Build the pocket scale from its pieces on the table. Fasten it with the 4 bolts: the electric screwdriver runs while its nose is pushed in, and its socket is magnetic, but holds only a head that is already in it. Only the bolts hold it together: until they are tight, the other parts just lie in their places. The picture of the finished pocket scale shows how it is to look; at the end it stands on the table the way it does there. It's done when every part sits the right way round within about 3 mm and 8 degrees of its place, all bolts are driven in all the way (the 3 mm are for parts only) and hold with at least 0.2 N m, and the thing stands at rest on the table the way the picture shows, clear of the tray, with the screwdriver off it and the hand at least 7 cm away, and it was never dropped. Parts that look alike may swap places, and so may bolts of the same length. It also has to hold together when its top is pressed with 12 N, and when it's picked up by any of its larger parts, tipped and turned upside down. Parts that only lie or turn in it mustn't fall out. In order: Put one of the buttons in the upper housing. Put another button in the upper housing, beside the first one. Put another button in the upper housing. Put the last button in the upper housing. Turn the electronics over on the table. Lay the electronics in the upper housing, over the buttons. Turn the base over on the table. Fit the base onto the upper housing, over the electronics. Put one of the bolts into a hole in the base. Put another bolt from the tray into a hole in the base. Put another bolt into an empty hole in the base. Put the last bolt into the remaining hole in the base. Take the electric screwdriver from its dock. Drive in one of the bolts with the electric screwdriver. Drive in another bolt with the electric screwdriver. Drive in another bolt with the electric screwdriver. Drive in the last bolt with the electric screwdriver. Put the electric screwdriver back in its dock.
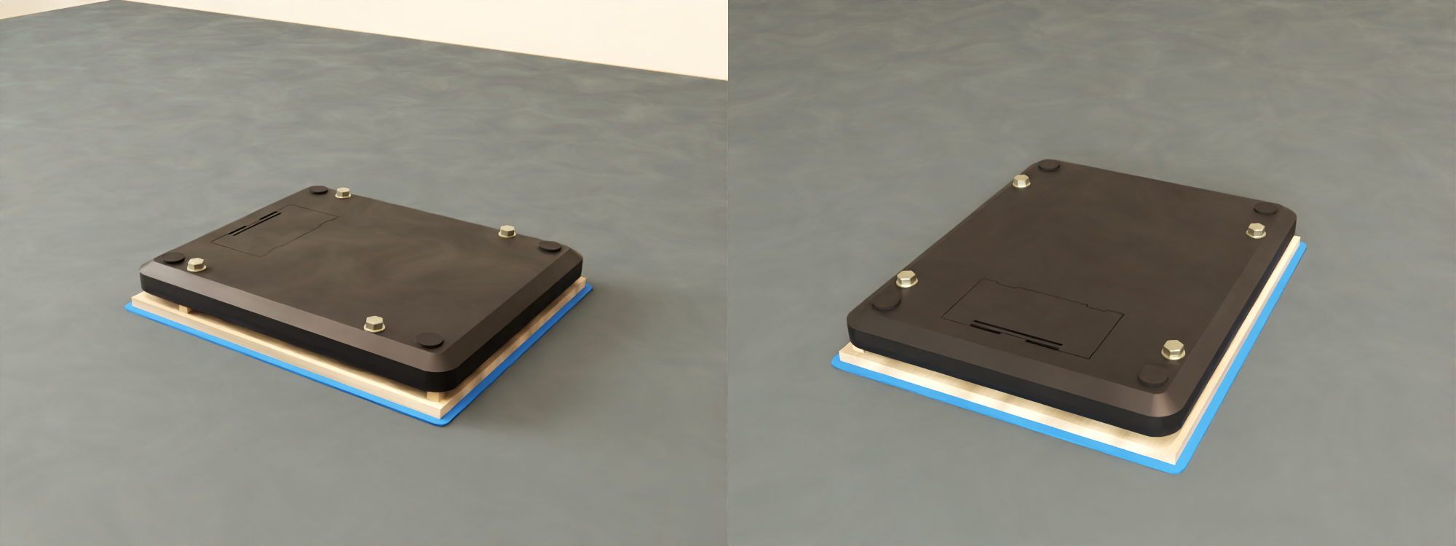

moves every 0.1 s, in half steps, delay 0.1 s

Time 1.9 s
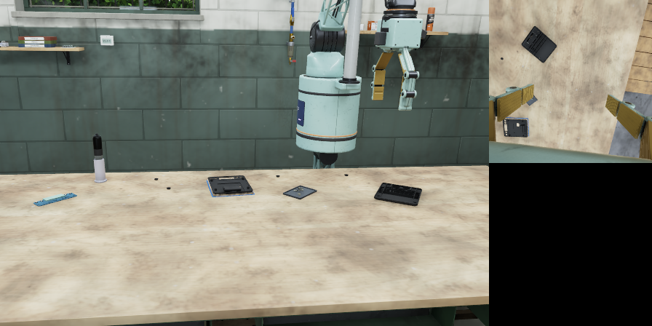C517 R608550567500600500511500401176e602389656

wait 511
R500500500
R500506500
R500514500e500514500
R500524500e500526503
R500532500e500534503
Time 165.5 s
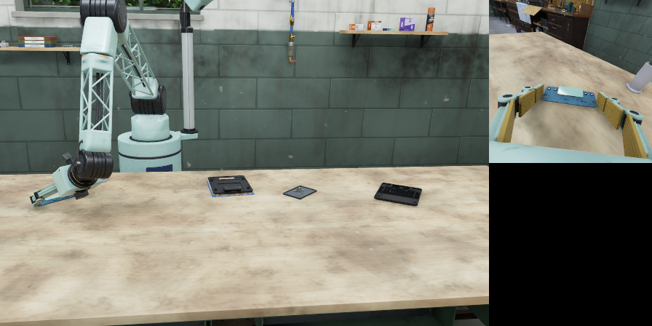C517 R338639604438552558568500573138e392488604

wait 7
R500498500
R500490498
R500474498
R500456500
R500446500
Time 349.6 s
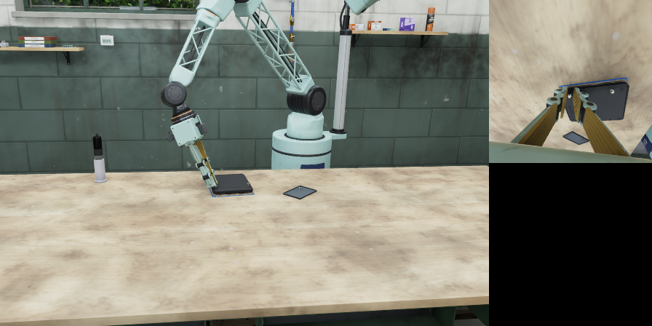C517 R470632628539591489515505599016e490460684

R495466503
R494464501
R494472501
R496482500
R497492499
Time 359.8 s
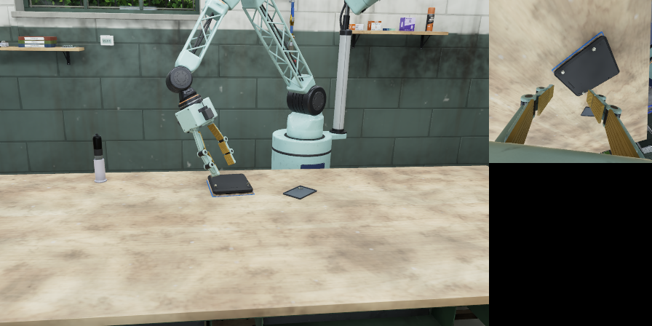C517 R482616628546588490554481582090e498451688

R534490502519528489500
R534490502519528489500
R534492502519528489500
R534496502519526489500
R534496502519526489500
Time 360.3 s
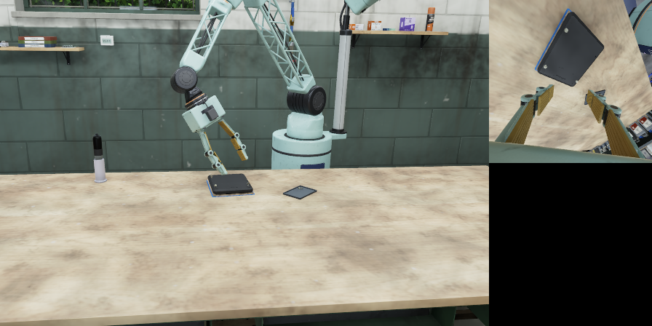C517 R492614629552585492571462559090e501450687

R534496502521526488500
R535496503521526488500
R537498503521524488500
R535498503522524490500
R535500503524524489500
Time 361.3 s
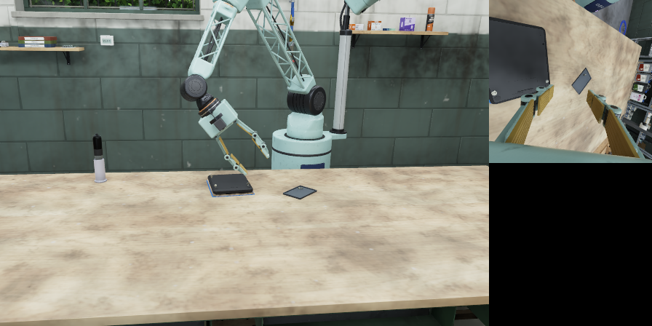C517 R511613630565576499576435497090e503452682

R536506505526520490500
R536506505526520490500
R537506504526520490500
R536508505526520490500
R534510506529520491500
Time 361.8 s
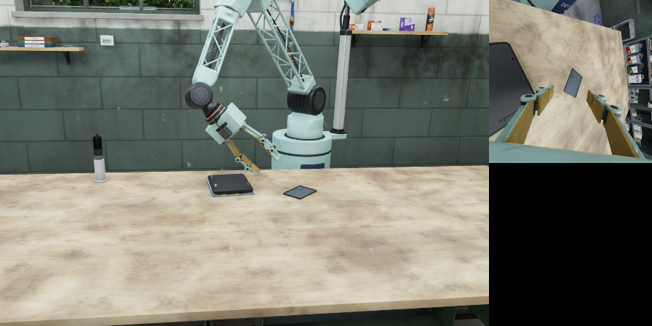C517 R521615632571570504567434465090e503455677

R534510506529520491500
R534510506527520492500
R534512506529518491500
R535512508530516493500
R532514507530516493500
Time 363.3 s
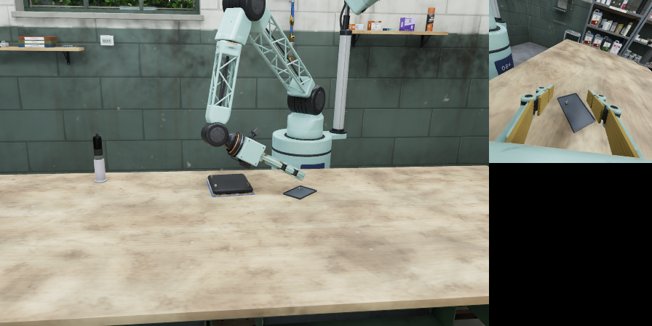C517 R549626638587545519527490404090e500476656

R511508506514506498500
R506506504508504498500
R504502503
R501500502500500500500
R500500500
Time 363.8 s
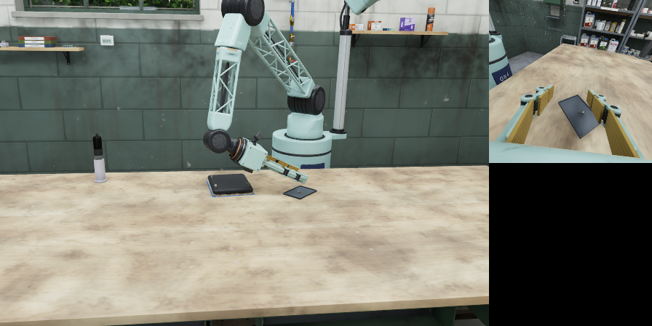C517 R552628639588542520523499403090e499480652

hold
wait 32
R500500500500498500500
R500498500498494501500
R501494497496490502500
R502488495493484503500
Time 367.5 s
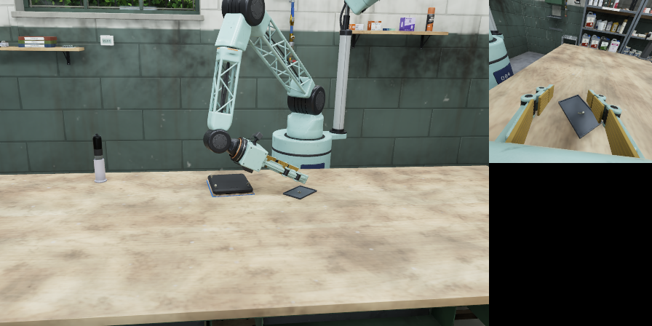C517 R551628639588543522525499403090e500480652

R504486494491476504500
R506484493491470504500
R505484491491468504500
R503484492491466504500
R503486492491466504500
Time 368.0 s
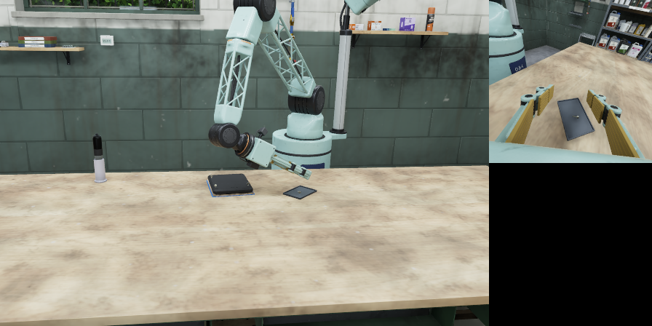C517 R552624637579548537546492412090e510476649

R505490491493466503500
R504492489494466505500
R502492490495466504500
R503492492497464504500
R502496490497464504500
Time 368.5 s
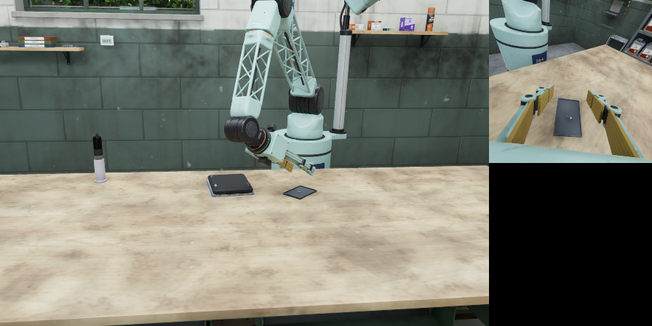C517 R553621635562555556572489432090e525473644

R505498491497464504500
R503500492500464504500
R505502491503464505500
R504504489502464504500
R502506490504464503500
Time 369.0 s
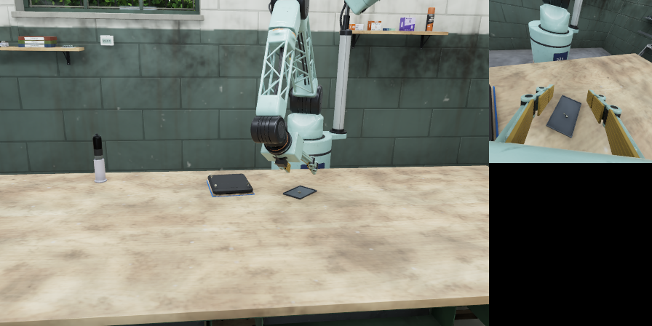C517 R554620632538558572591491460090e541475637

R503506492504464505500
R505508491505466506500
R502508490507466506500
R501514488509464505500
R502514490510464506500
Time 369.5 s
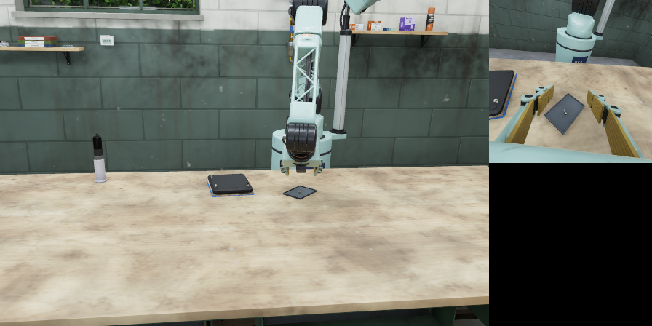C517 R554622630510555583599495491090e556480630

R505516491512466506500
R503518492511466506500
R502518490511468506500
R503516492510472506500
R502514495507480506500
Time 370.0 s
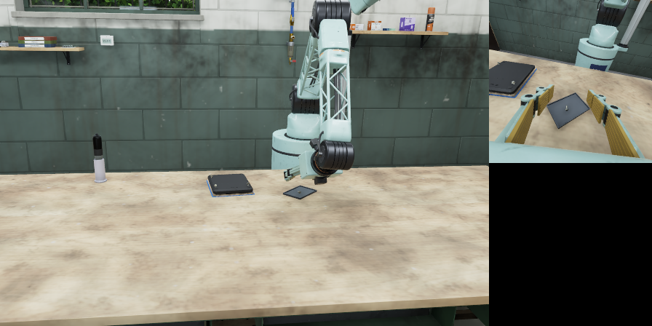C517 R555626627482547586598499521090e572490622

R501508497505486502500
R501504497503492501500
hold
R500500500
hold
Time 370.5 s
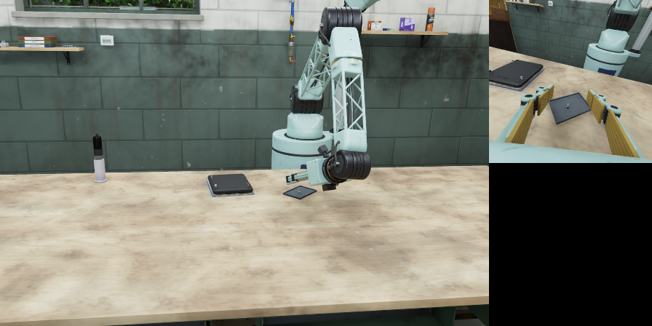C517 R555628626471542586595500532090e579494619

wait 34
R500500500500500500460
R500502500500500500460
R500504500500500500460
R500510500
R502516499500500500460
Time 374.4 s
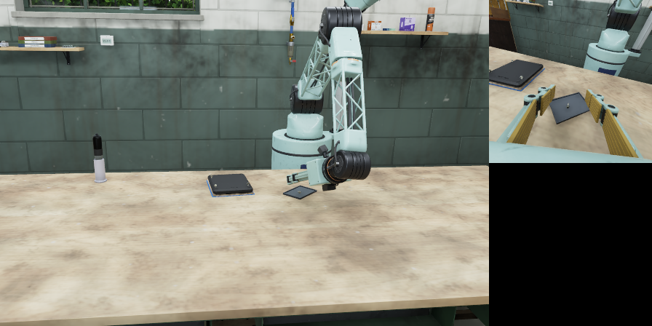C517 R555628626471542586595500532075e579495619

R500518500500500500460
R500518500500500500469
R497518499
R499516498
R500514500
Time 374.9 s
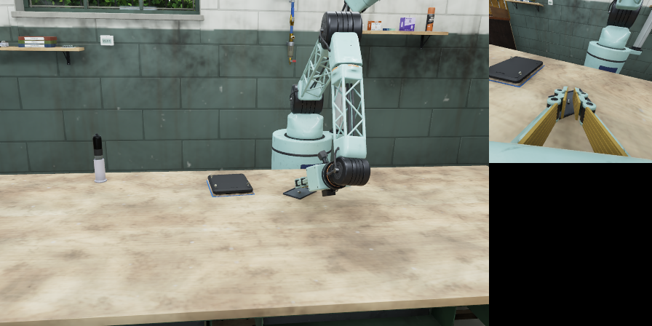C517 R555633626471542586595500532015e579498617

R500512500
R500512500
R499512498
R499510498
R500508500
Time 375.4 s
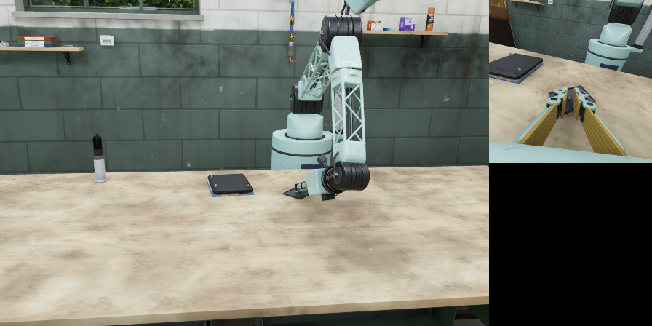C517 R555637625471542586595500532015e579501616

R501506502
R500506500
R500504500500500500492
R500504500500500500492
R500504500497500499492
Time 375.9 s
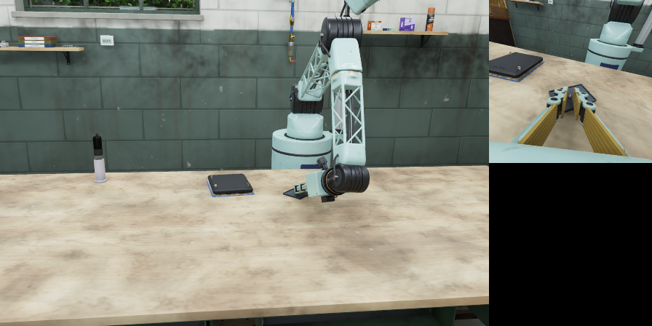C517 R555638625471542586595500532015e579502615

R500504500497500499493
hold
hold
hold
hold
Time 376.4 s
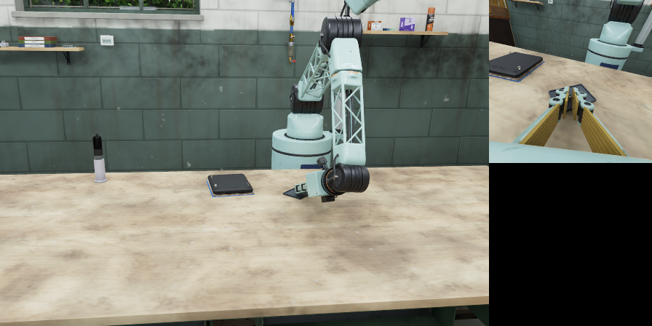C517 R555638625471542586595500532008e579502615

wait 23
R500502500
R500498500
R498492501
R498480501499502498500
R497472499499504498500
R496472500496508495500
R494474501492514493500
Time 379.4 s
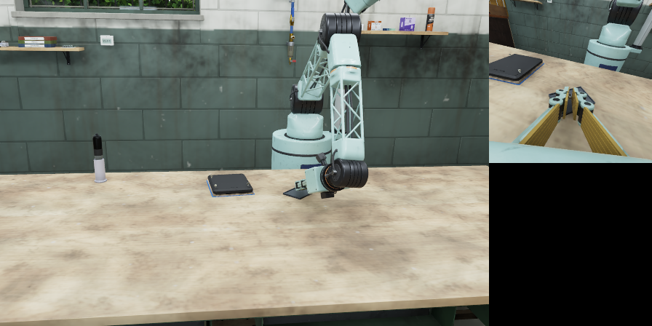C517 R555634625472543586595499531008e577499617

R489478501489522490500
R488486497487526486500
R485488496484528485500
R485490496484530485500
R486490498483530484500
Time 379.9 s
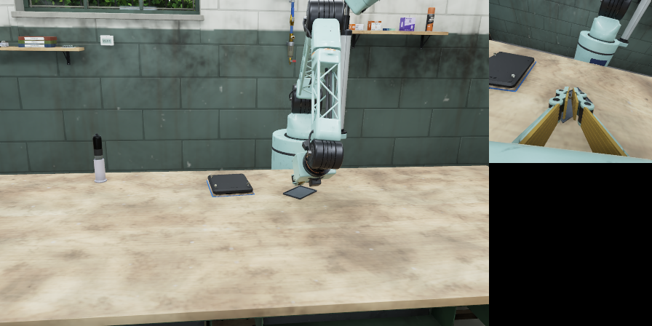C517 R552629625493554584599492513008e564488624

R486492498482530484500
R488490497482532486500
R486490498484532485500
R485490496482530486500
R485490496482530486500
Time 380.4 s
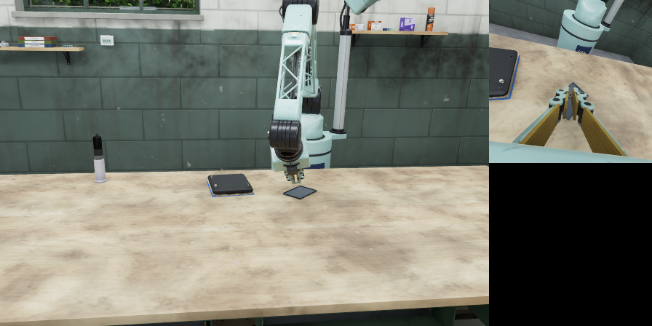C517 R548626624523565572597479488008e545478634

R485490496483532488500
R481490498483532488500
R484490499483532488500
R483492497484532490500
R482492500484532490500
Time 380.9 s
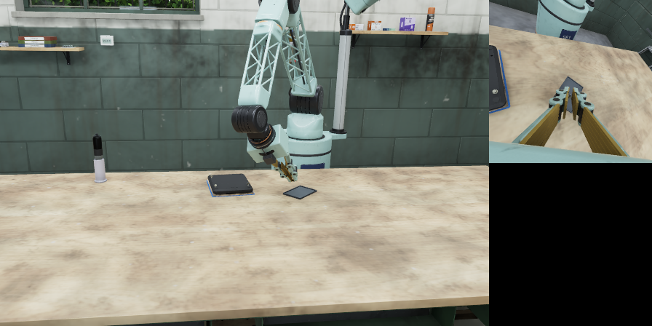C517 R544624623549571551587465465008e529469646

R482490500482534491500
R482490500483534492500
R482490500484532494500
R481490498484532494500
R482490500485534496500
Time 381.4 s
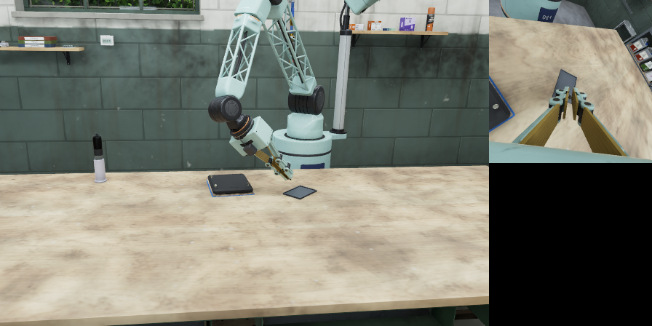C517 R539621623566572523570452447008e516462660

R480490500486534498500
R481490502486534498500
R478492501487534500500
R479490503488534503500
R479490503487534506500
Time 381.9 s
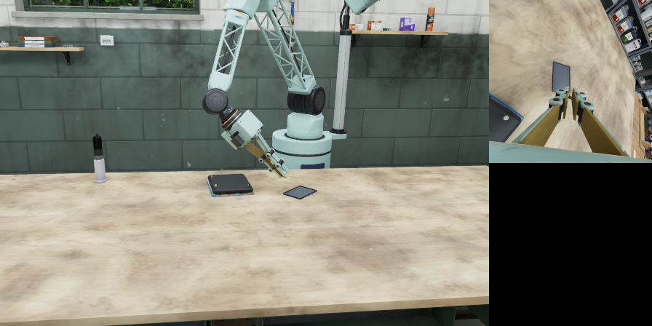C517 R534619623570571491550442435008e508454674

R478490504488534508500
R476492505490532511500
R477492507492532515500
R476492509492530517500
R475494512494530520500
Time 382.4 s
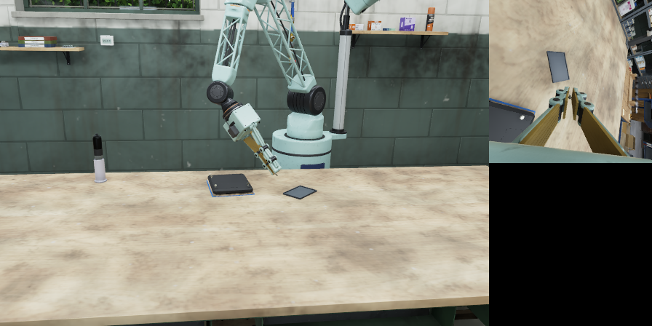C517 R528617624557573462532438428008e509445688

R473496513498528523500
R475496516500526524500
R472498520504526527500
R471498523507524530500
R470500525512522530500
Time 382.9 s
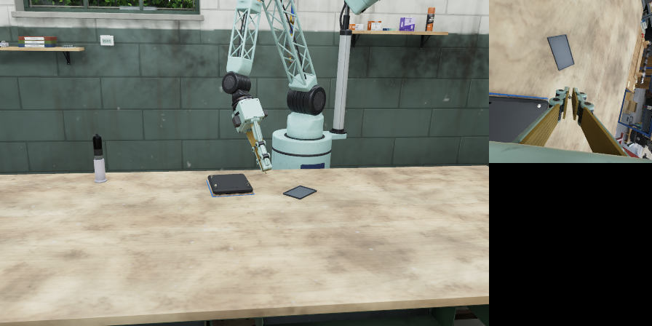C517 R520616628529580448525441423008e520435699

R472502529515520528500
R474504534519520526500
R477508540524520522500
R478510543528522518500
R480510542529524515500
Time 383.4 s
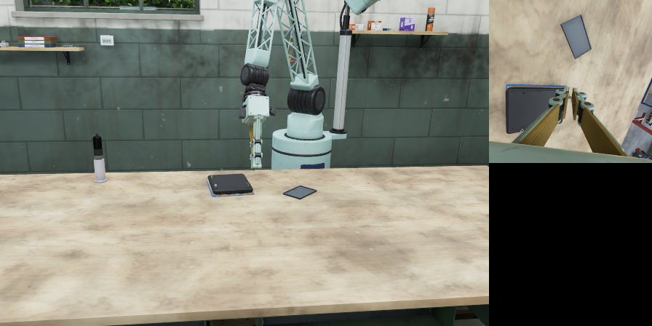C517 R512617637501590457520458411008e534428704

R482510542528524513500
R482512542527524511500
R484514541527526511500
R486516540526526512500
R486518535523522511500
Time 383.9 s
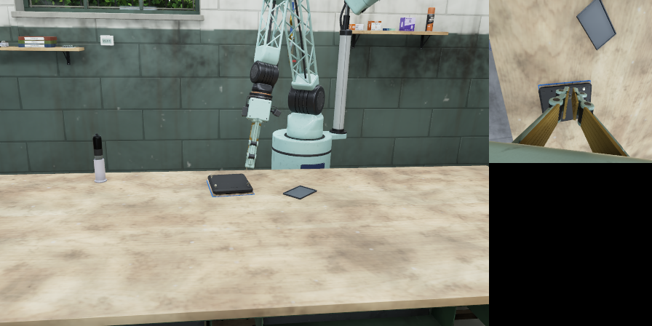C517 R507620650485597482501482402008e541427701

R488520530520518510500
R493524523517514508500
R497524512511510506500
R498520505
R501514502503500501500
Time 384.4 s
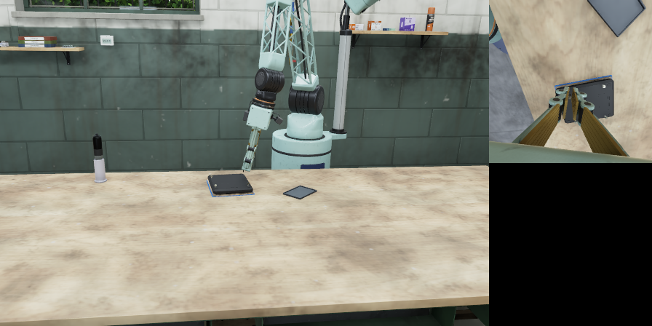C517 R505626658477597501486497401008e541432691

R502506499
hold
hold
hold
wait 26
R501504502
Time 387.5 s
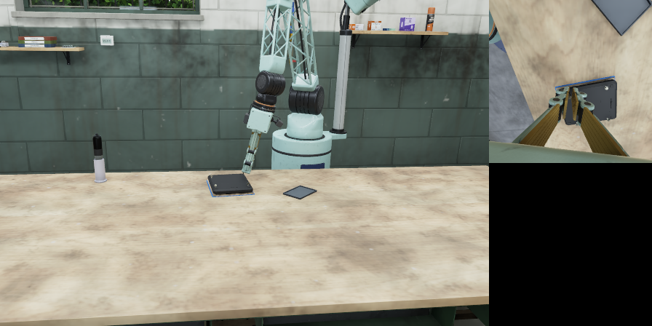C517 R505628659476597502486498401008e541433689

R502510504
R501510502
R500508500
R498506501
hold
